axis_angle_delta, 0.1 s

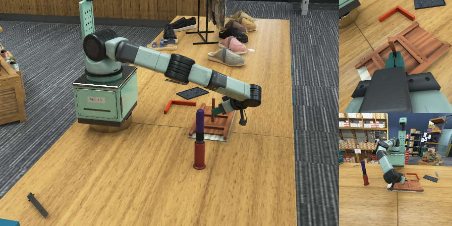R 470 76 71, -70 42 -57, 51 86 0, 8. Camera 688 -1697 901, -21 88 -43, 97 23 -1

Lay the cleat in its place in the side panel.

position: 0.0 0.0 0.0; gripper: 0.0
